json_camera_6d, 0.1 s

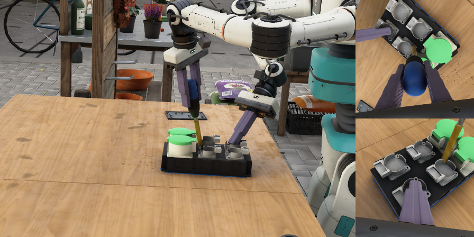R 165 69 1746, -53 79 -31, -72 -23 66, 0. L 39 -54 1668, 11 86 49, -67 43 -61, 36. Base. Camera 1363, 6 -96 -27
{"right": {"position": [0.165, 0.069, 1.746], "rotation": [-0.448, -0.569, -0.690, -0.719, -0.229, 0.656], "gripper": 0.000}, "left": {"position": [0.039, -0.054, 1.668], "rotation": [0.736, 0.258, -0.626, -0.668, 0.431, -0.607], "gripper": 0.036}, "base": [0.000, 0.000, 0.000]}

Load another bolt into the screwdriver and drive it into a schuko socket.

{"right": {"position": [0.167, 0.085, 1.755], "rotation": [-0.472, -0.540, -0.697, -0.717, -0.225, 0.660], "gripper": 0.000}, "left": {"position": [0.037, -0.055, 1.671], "rotation": [0.732, 0.238, -0.639, -0.667, 0.445, -0.598], "gripper": 0.026}, "base": [0.000, 0.000, 0.000]}
